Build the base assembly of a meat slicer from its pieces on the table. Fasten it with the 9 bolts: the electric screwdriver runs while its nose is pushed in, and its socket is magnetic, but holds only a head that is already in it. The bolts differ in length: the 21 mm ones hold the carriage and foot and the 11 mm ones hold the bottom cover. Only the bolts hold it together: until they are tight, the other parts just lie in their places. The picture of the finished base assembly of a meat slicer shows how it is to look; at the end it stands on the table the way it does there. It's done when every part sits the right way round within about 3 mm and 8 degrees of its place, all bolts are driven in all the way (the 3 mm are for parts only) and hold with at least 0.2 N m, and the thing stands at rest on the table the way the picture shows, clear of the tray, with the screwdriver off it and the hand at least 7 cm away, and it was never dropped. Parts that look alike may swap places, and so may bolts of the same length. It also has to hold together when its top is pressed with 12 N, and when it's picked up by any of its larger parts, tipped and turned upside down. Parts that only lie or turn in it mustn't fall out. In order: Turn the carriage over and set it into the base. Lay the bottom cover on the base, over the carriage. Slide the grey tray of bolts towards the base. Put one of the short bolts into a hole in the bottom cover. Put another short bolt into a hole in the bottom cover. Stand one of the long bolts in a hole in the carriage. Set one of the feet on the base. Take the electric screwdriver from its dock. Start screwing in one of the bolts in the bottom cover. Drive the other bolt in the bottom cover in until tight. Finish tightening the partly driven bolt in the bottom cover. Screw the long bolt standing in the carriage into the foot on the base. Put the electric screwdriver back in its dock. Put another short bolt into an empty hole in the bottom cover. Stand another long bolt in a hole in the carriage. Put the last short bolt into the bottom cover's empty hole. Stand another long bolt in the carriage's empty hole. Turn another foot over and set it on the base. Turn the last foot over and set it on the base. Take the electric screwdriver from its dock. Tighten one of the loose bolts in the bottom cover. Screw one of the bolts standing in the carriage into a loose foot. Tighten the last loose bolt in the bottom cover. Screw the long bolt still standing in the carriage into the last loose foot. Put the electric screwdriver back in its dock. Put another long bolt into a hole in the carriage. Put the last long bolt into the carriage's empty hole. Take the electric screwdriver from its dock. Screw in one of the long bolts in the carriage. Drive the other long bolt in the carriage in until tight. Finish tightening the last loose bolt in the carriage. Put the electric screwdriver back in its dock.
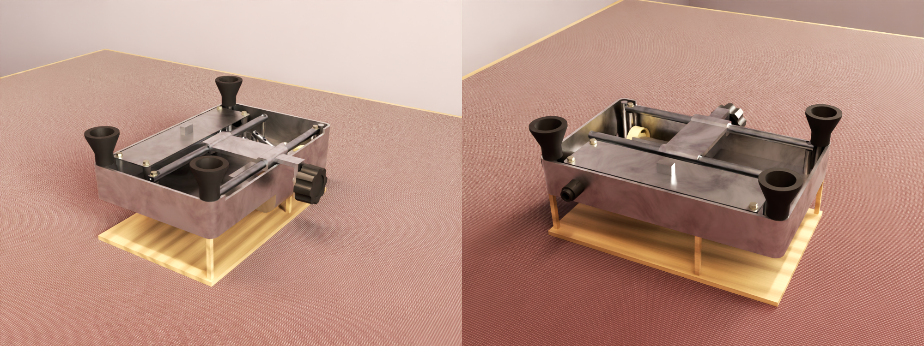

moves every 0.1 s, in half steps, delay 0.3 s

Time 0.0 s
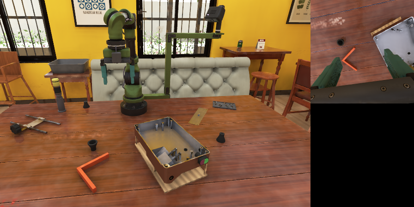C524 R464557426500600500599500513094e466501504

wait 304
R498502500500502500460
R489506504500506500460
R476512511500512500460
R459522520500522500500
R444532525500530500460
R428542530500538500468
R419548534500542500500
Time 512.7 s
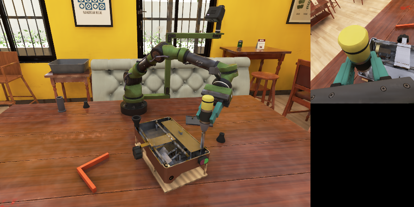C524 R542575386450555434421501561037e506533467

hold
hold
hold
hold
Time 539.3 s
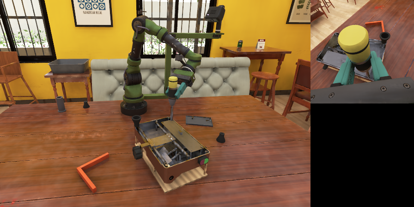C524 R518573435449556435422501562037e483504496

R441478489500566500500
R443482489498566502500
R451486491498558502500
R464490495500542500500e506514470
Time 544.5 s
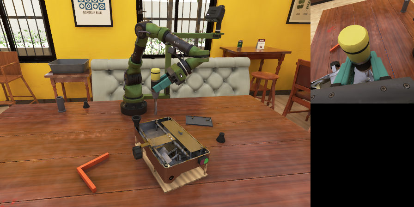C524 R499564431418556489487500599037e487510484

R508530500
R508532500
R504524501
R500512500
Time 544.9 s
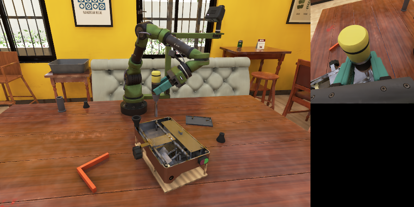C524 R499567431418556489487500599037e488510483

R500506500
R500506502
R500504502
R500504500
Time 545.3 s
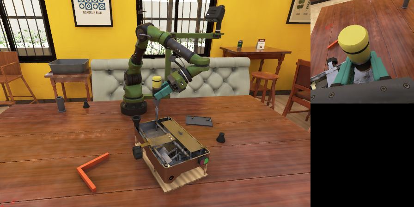C524 R500572431418556489487500599037e489512481

hold
hold
hold
hold
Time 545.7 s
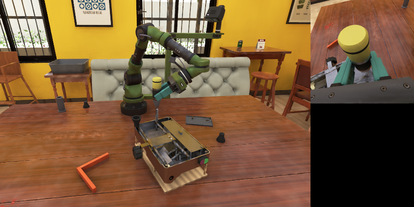C524 R500573432418556489487500599037e489512481

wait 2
R500504500
R500506502
hold
R500502500
R500500500
R500498500
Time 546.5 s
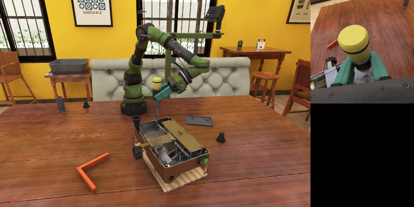C524 R500573432418556489487500599037e489512480

hold
hold
hold
hold
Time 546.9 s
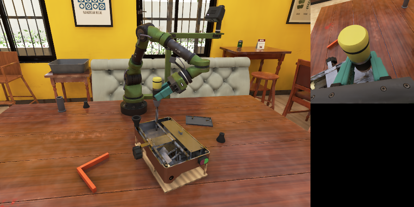C524 R500573432418556489487500599037e489512481

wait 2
R500502500
R498504500
R498506500
hold
R500500500
R500498500
hold
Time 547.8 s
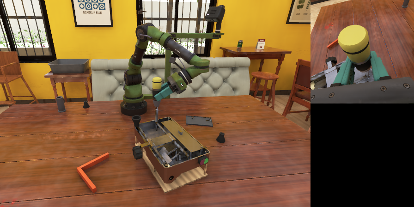C524 R500573432418556489487500599037e489512481

hold
R500500500
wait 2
R500500500500498500500
R500502500500486500500
R500502498500474500500
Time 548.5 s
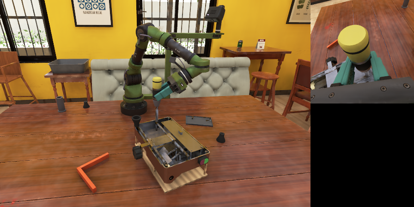C524 R500573432418556489487500599037e489512481

R500500498500468500500
R500500498500466500500
R502502498500466500500
R502502498500466502500
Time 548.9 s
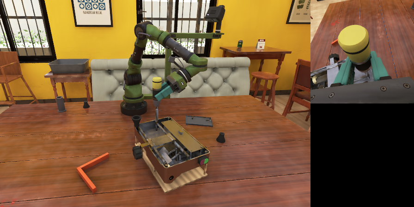C524 R500573431420556478473500596037e487510483

R502500498500466502500
R500500498500468500500
R500500498500468500500
R500500498500466500500
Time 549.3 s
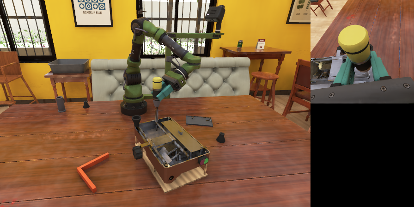C524 R500573431429556457449500586037e482506490

R500500498500468500500
R500500500500468502500
R502500500500466502500
R500502500500466502500
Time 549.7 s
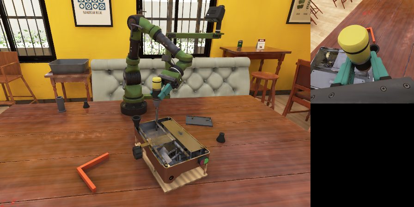C524 R500573431443556440428501570037e477502499

R500502500500468502500
R500500500500470502500
R500496500500482502500
R498488500
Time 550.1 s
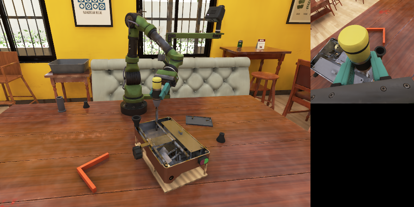C524 R501573430460555427413501549037e472500511

R499472496
R501456494500500500500
R499458494
R499468494
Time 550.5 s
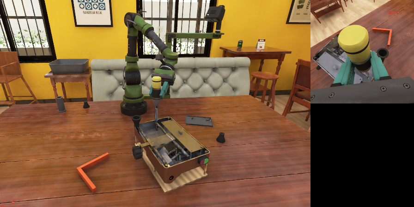C524 R501572430468556423408500539037e470500519

R499482494
hold
R500498500
hold
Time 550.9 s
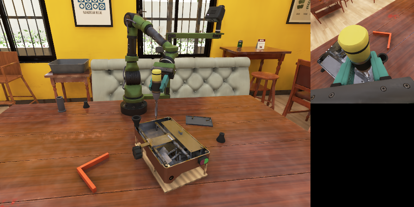C524 R501564429468556424408500539037e469500523

hold
hold
hold
hold
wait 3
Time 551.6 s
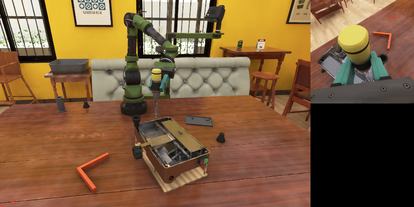C524 R501564429468556423408500539037e469500523

hold
hold
hold
hold
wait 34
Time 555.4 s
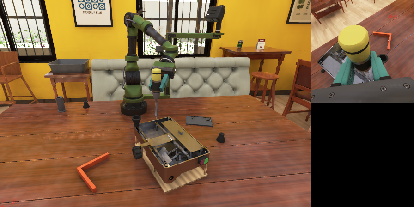C524 R501564429468556423408500539037e469500523

hold
hold
hold
hold
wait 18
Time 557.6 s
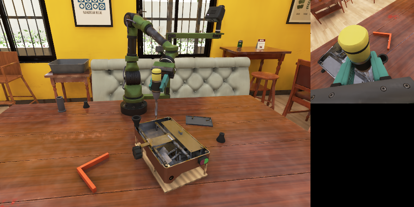C524 R501564429468556423408500539037e469500523

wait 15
R491492498500504500500
R481482496500512500500
R461474489498528500500
R442470483498540500500
R431474481500548500500
R429482481500550500500
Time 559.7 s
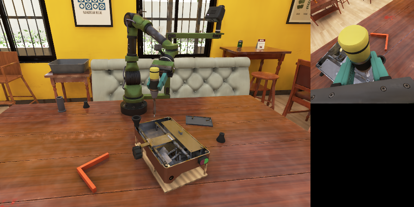C524 R497561428463556426411500545037e469500523

R442492487498540500500
R462500491498526502500
R480500494500514502500
hold
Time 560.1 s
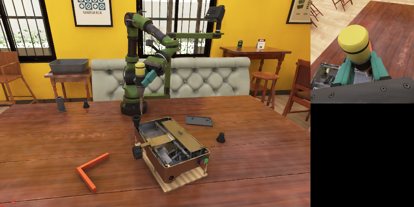C524 R483557424439556444432500574037e471500515

hold
hold
hold
hold
